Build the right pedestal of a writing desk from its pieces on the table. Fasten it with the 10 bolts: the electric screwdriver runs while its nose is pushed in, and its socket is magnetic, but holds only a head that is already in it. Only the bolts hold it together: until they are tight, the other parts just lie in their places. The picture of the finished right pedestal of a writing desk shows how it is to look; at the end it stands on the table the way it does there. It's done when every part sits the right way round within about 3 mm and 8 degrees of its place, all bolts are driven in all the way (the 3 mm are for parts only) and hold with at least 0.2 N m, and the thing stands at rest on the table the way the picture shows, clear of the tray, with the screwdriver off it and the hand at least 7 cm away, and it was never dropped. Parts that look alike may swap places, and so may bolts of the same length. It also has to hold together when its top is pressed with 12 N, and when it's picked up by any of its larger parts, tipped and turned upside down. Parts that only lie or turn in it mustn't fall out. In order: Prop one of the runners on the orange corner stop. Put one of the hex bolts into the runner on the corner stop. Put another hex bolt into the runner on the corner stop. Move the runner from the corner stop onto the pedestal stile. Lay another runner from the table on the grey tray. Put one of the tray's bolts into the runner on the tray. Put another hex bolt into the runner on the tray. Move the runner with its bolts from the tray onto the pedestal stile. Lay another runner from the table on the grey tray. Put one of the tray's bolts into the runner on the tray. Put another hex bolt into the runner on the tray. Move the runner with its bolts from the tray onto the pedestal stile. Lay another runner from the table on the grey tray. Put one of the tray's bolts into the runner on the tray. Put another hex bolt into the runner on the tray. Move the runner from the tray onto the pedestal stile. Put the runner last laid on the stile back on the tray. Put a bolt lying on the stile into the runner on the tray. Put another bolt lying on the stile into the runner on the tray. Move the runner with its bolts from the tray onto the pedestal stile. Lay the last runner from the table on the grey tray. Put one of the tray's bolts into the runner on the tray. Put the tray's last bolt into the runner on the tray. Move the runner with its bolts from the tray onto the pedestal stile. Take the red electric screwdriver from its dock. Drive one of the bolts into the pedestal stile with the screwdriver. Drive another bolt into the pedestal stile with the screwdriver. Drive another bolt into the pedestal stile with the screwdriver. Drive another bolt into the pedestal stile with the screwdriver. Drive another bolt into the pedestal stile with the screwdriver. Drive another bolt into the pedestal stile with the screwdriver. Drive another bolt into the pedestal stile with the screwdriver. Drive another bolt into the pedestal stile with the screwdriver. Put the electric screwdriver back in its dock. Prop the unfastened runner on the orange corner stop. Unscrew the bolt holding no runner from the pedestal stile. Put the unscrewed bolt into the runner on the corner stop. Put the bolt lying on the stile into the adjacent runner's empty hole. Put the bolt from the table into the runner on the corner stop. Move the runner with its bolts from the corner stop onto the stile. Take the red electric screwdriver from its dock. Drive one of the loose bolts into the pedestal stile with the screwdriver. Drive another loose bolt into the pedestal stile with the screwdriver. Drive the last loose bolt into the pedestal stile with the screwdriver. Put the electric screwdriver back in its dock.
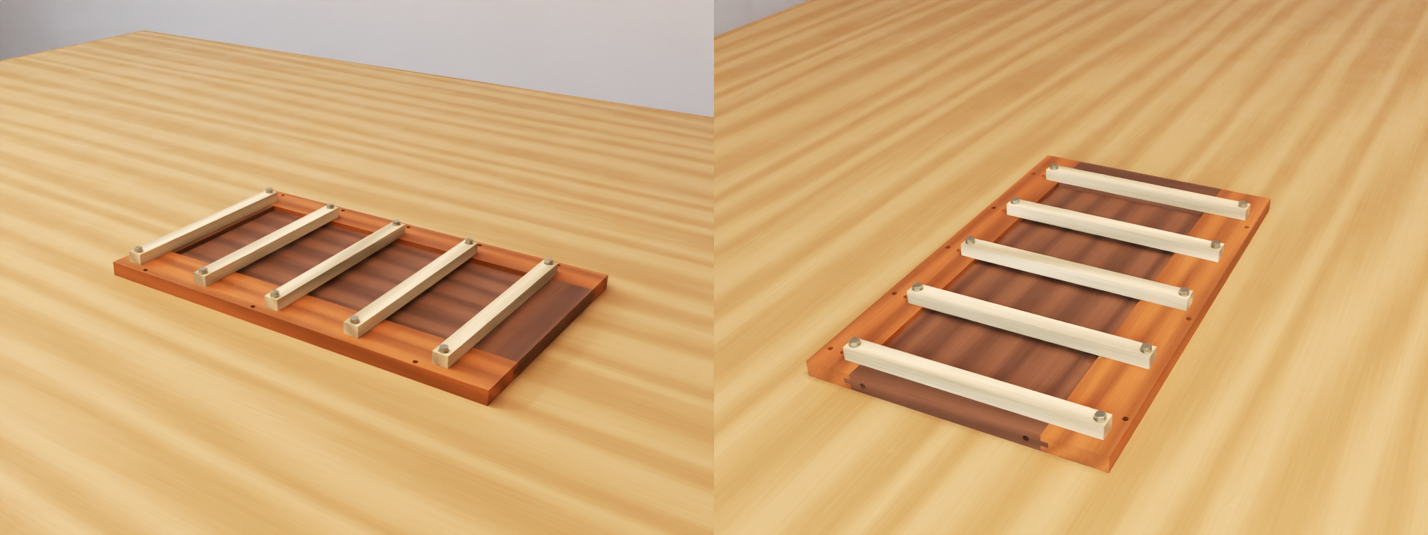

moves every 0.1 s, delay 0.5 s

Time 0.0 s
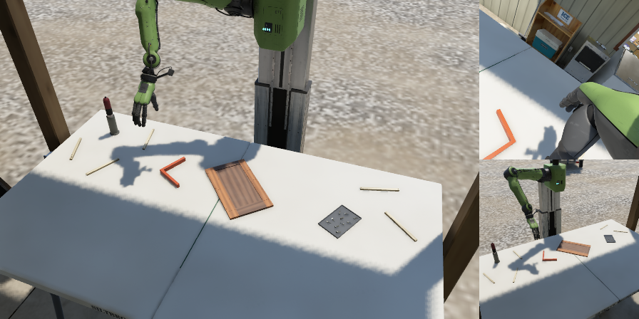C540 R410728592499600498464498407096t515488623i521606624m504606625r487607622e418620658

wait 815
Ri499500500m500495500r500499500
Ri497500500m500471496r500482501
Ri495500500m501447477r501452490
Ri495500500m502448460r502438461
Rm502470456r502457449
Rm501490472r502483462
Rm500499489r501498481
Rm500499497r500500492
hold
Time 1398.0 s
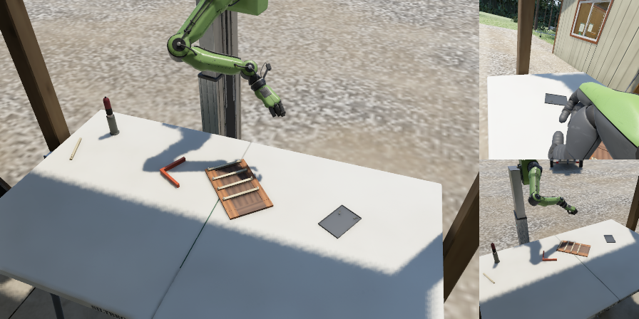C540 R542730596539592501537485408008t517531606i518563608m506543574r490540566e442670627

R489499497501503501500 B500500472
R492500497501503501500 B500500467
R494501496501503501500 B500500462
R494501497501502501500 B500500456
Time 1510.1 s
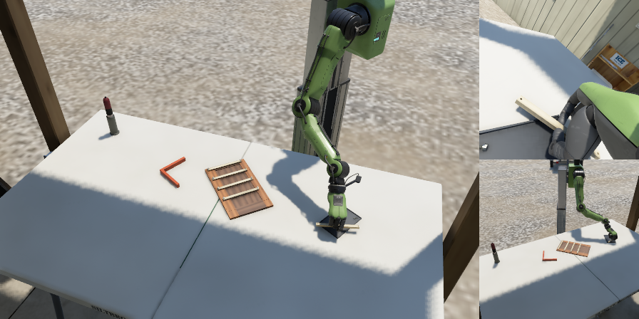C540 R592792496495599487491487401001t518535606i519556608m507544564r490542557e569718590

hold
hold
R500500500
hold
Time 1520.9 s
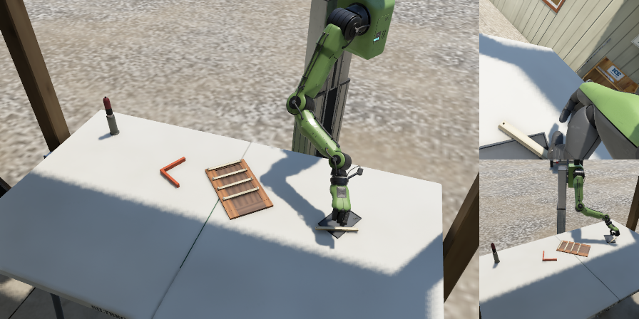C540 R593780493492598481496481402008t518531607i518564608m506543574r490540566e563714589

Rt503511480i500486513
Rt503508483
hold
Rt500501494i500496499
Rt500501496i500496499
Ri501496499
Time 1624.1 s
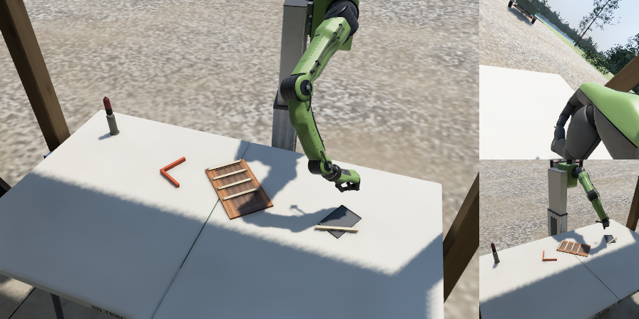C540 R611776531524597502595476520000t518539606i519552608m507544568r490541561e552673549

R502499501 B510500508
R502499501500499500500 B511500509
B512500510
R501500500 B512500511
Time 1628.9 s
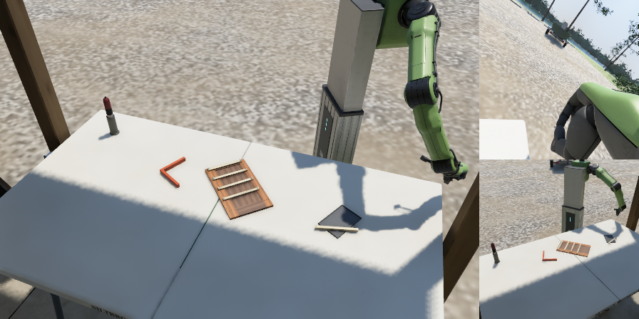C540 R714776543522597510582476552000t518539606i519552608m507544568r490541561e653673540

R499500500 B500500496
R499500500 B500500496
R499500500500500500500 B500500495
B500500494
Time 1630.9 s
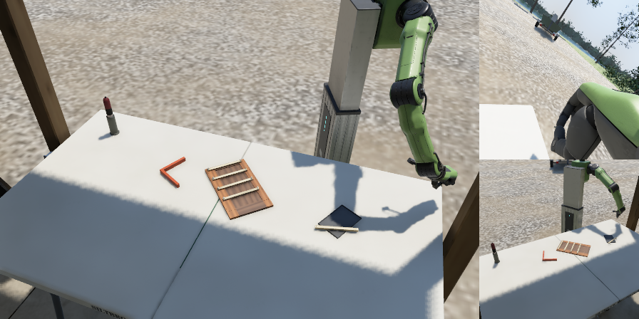C540 R700777537523597508587476542000t518539606i519552608m507544568r490541561e640673541

R499500500 B500500486
R499500499 B500500485
B500500484
R499500500501501500500 B500500484
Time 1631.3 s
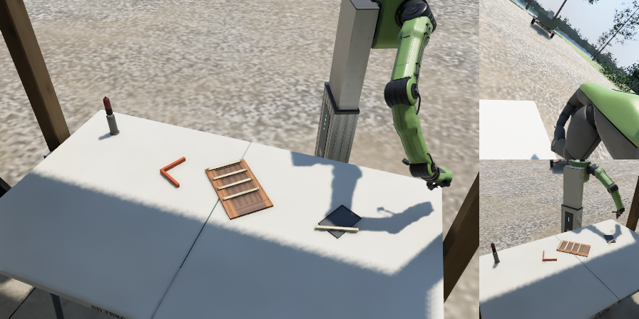C540 R695777535523597507589476539000t518539606i519552608m507544568r490541561e636674542

B500500484
R499500500 B500500483
B500500483
R499500500 B500500482
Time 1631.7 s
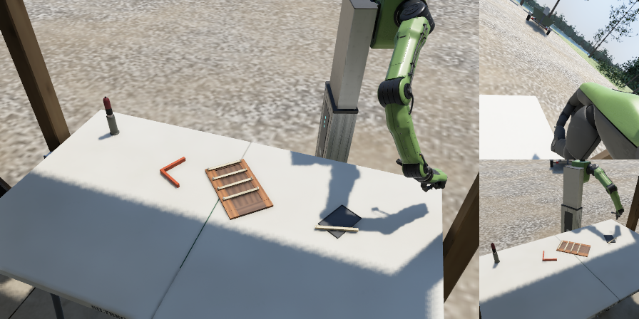C540 R689777532523597506591476535000t518539606i519552608m507544568r490541561e630674543

B500500482
R499500500 B500500482
B500500481
R499500500 B500500481
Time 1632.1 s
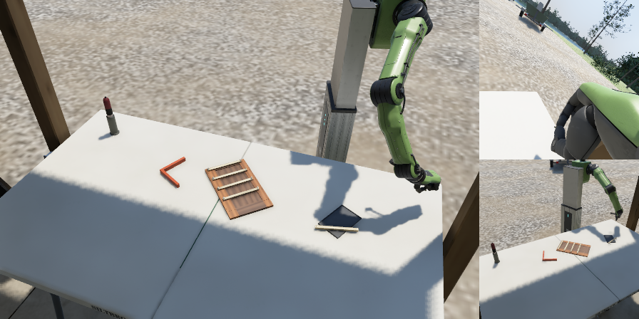C540 R682777530524597505593476529000t518539606i519552608m507544568r490541561e625674544

B500500480
R499500500 B500500480
B500500480
B500500480
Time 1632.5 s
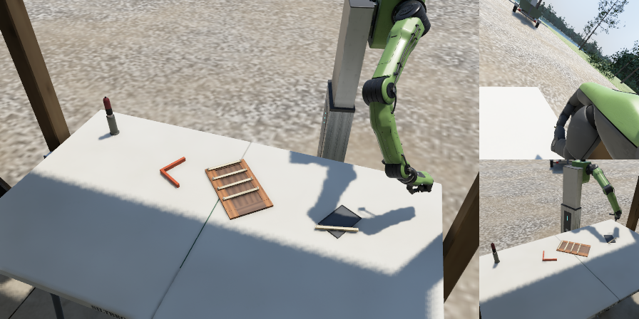C540 R675777529524597504594476524000t518539606i519552608m507544568r490541561e618674546

R500500500 B500500479
R499501500 B500500478
B500500478
B500500478
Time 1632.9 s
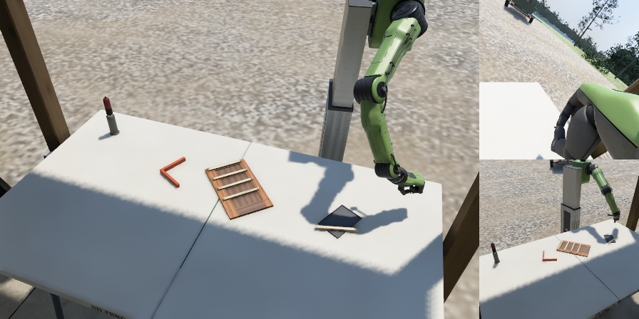C540 R667777527524597503595476518000t518539606i519552608m507544568r490541561e611674548

R500500500500500501500 B500500478
B500500478
B500500477
R499500500 B500500477
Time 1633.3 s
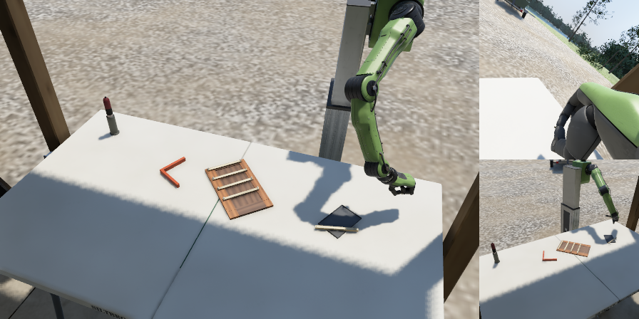C540 R658777527524597501596476511000t518539606i519552608m507544568r490541561e604674551

B500500477
R499500500 B500500477
B500500476
B500500476
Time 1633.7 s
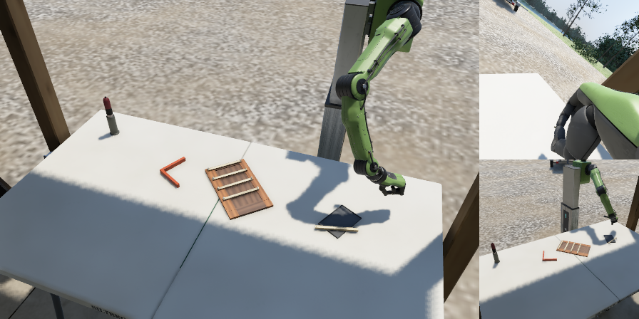C540 R650777526524597499597477506000t518539606i519552608m507544568r490541561e599674553

R499500500500501500500 B500500476
B500500475
B500500475
R500500501 B500500475
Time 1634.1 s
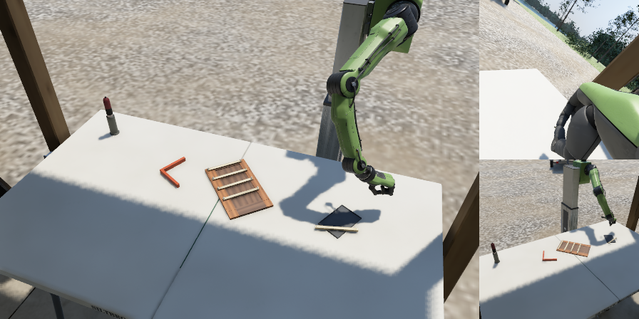C540 R639777527523597497597477498000t518539606i519552608m507544568r490541561e590674558

B500500475
B500500475
B499500475
B499500475
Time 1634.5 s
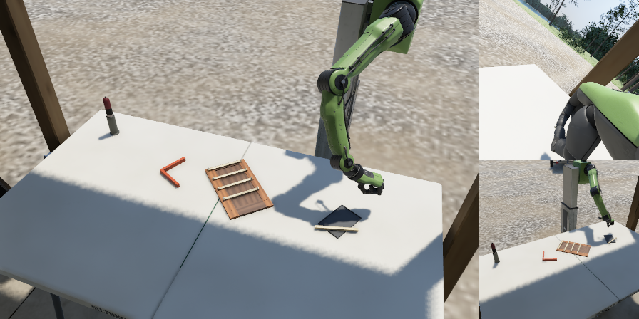C540 R629778528523597496597477490000t518539606i519552608m507544568r490541561e583674563

B500500475
B501500475
R500500500500500500500 B500500475
B500500474
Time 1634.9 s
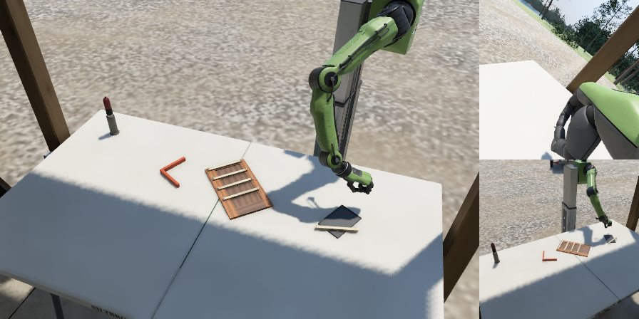C540 R619778530523597494596477482000t518539606i519552608m507544568r490541561e576674569

B500500474
B500500474
B500500475
B500500475
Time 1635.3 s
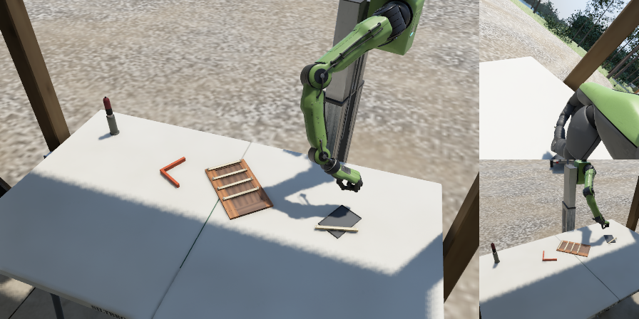C540 R610778532522597492594477475000t518539606i519552608m507544568r490541561e569674575

B500500474
B500500474
B500500474
B500500475
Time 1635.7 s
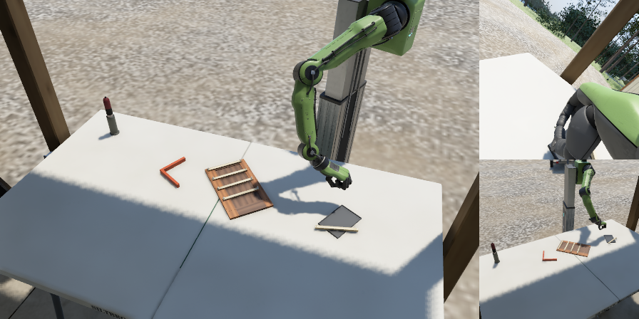C540 R600778536522597490592476468000t518539606i519552608m507544568r490541561e563674581

B500500475
B500500475
B500500474
B500500475
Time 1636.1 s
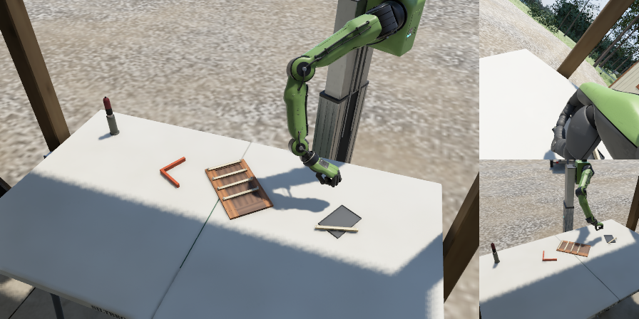C540 R592778540521597489589476462000t518539606i519552608m507544568r490541561e559674587

B500500475
R501499500 B500500475
B500500475
B500500476
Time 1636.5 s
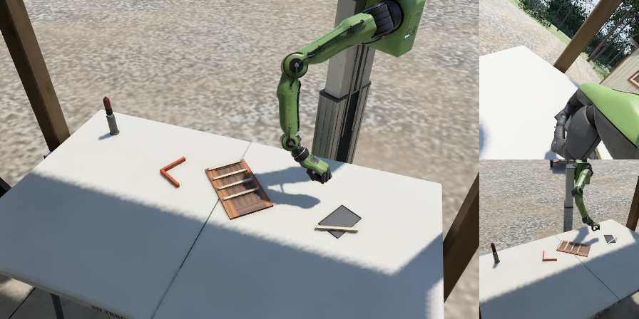C540 R582778545520597487586476454000t518539606i519552608m507544568r490541561e552674596

B500500476
B500500475
B500500475
B500500476
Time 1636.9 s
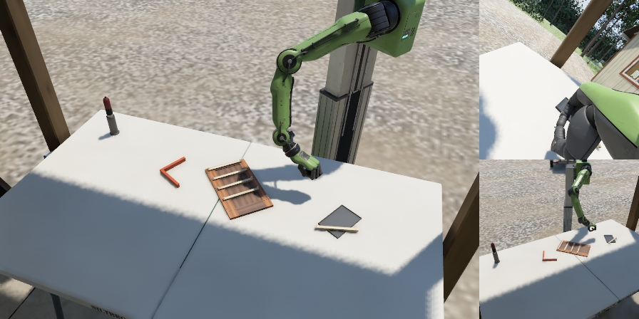C540 R574778551519597486582476448000t518539606i519552608m507544568r490541561e548674603

R501500499 B500500477
B500500477
Ri500497498 B500500477
B500500477
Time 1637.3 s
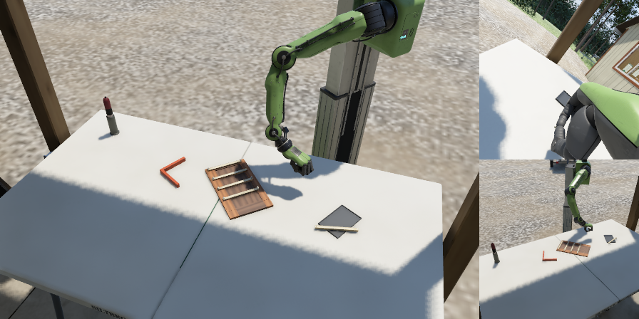C540 R566778557518597484578476442000t518539606i519552608m507544568r490541561e544674611

B500500477
B500500477
R501499500 B500500478
B500500478
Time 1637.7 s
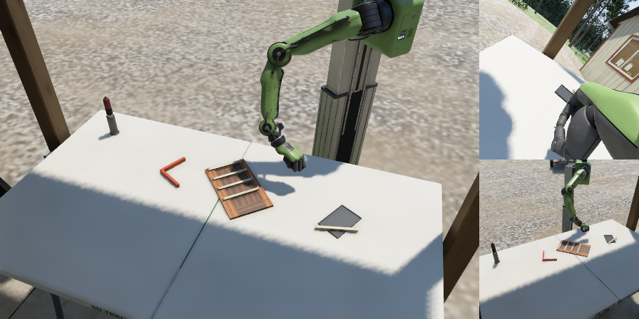C540 R559778563516597483573476436000t518539606i519552608m507544568r490541561e541674618

R501499499 B500500479
B500500479
B500500479
B500500479
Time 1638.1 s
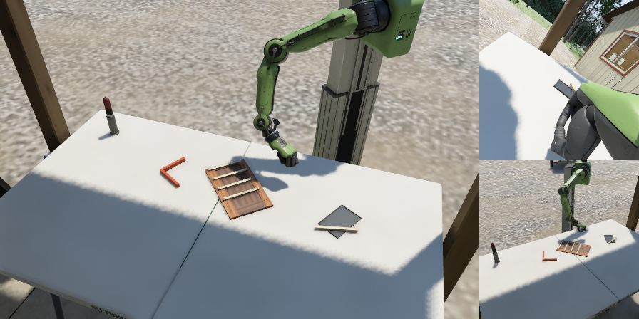C540 R553778569515597482569476431000t518539606i519552608m507544568r490541561e539674626

B500500480
R501499500 B500500480
B500500480
B500500481
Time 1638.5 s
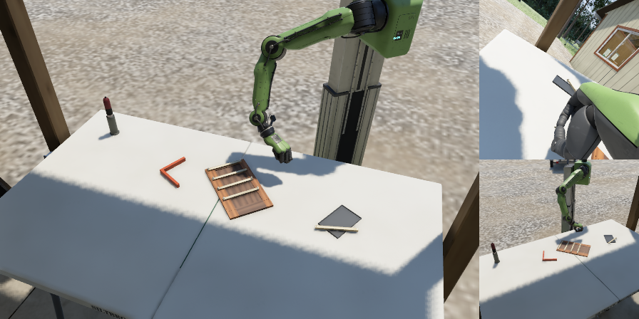C540 R548777575514597481564476427000t518539606i519552608m507544568r490541561e537674633

R501499499 B500500481
R501499499499499500500 B500500482
B500500482
R501500499500500500500 B500500482
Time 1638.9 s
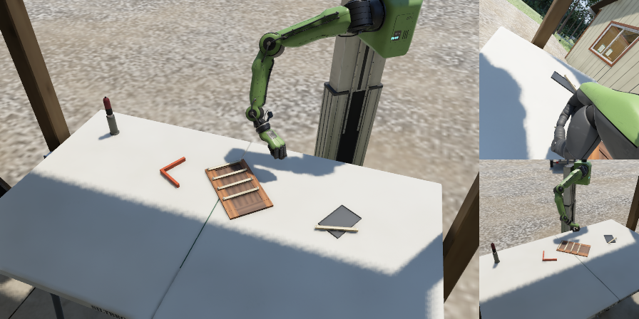C540 R543777582513597480560476423000t518539606i519552608m507544568r490541561e536674640

B500500483
B500500484
B500500484
R501499499 B500500484
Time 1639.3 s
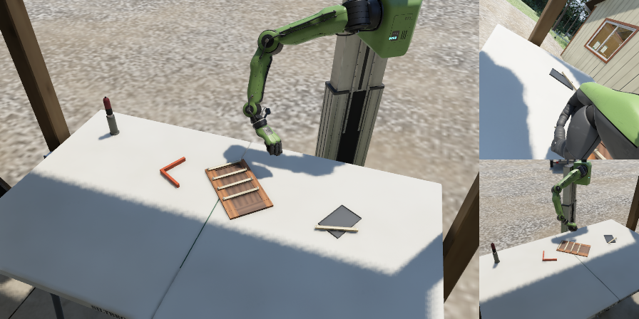C540 R539777587512597479556476421000t518539606i519552608m507544568r490541561e535674646

B500500484
B500500485
B500500486
R501500499 B500500486
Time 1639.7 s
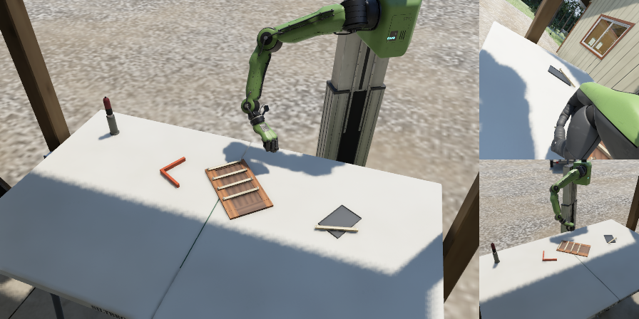C540 R537777592511597479552476418000t518539606i519552608m507544568r490541561e535674651

B500500486
R501499499 B500500487
R501499499500499501500 B500500488
B500500488
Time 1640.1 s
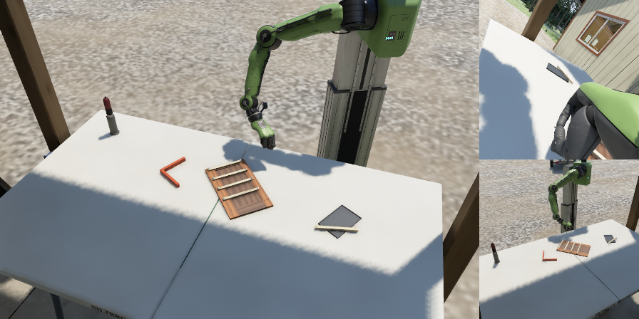C540 R534777598510597478548476416000t518539606i519552608m507544568r490541561e535674657

R501499499 B500500489
B500500489
R501499499 B500500490
B500500490
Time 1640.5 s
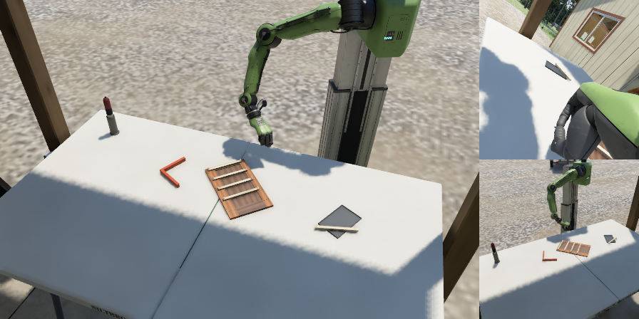C540 R532777602509597478545476414000t518539606i519552608m507544568r490541561e535673662

R501500499 B500500491
B500500491
R501499499 B500500492
B500500492
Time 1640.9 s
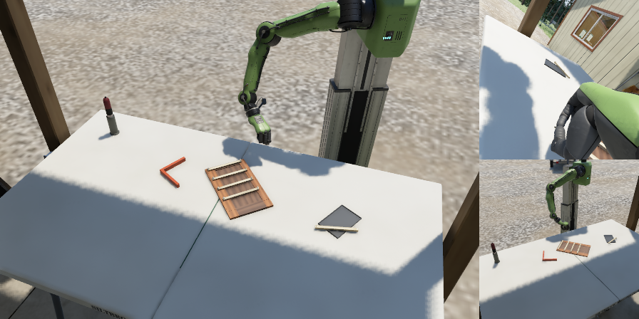C540 R530777606508597478543476413000t518539606i519552608m507544568r490541561e535673665

R500499499 B500500493
R501499499 B500500493
R501499498 B500500494
B500500495
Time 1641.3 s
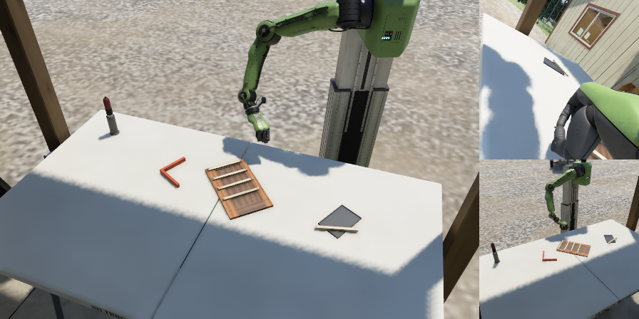C540 R529777609507597477540476412000t518539606i519552608m507544568r490541561e535673668

R501499499 B500500495
R501499499500499500500 B500500496
B500500496
R500500499 B500500497
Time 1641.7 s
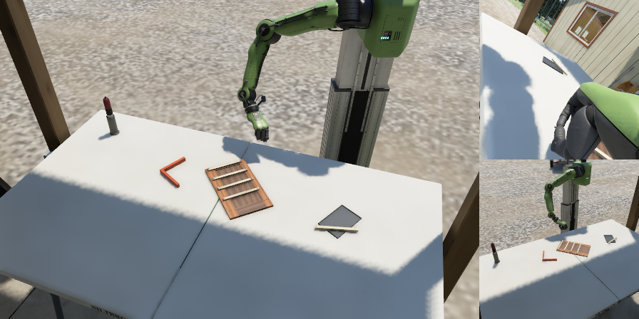C540 R528776611507597477539476411000t518539606i519552608m507544568r490541561e535673670

R501500499 B500500497
hold
R501500499 B500500499
hold
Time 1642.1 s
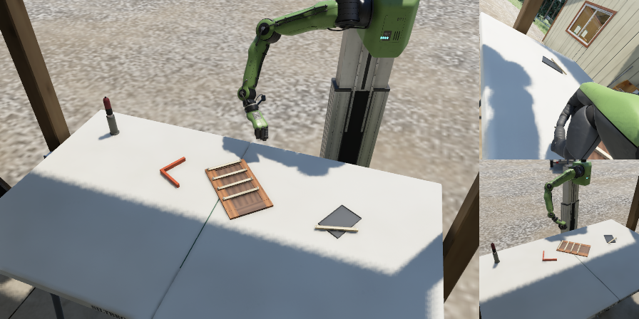C540 R528776612507597477538476411000t518539606i519552608m507544568r490541561e535673672

R500499499
R500499499
R501500499
hold
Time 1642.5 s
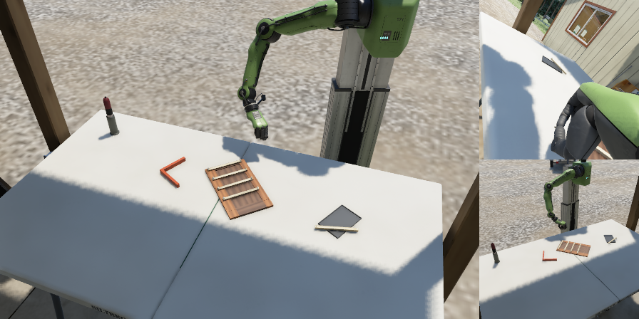C540 R528776612507597477537476410000t518539606i519552608m507544568r490541561e535673672

hold
hold
hold
hold
hold
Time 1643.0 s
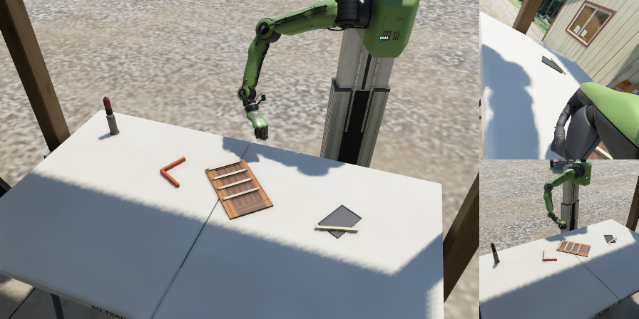C540 R528776612507597477538476410000t518539606i519552608m507544568r490541561e535673672

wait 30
Rt499502499
hold
hold
R501500496499499501500
R502500489497498503500
R504500480494496506500
R506499472491495509500
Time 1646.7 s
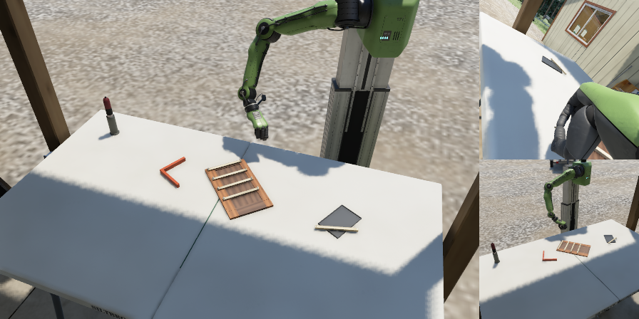C540 R528776612507597477538476410000t517539606i519552608m507544568r490541561e535673672

R507499466489495511500
R508498461488495513500
R509498458488496514500
R511497457489497515500
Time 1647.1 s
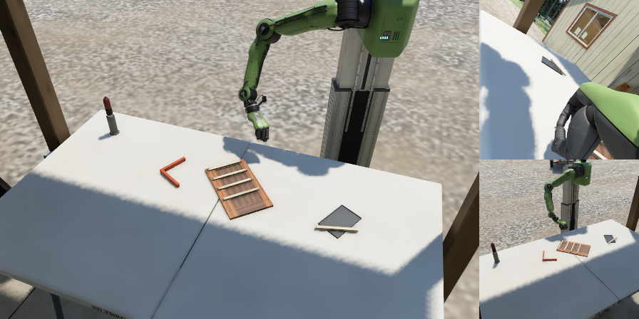C540 R529776607503596473541474413000t517539606i519552608m507544568r490541561e535674672

R513497456490499516500
R514498454490501516500
R515497453491502516500
R515496453492503516500i501497499
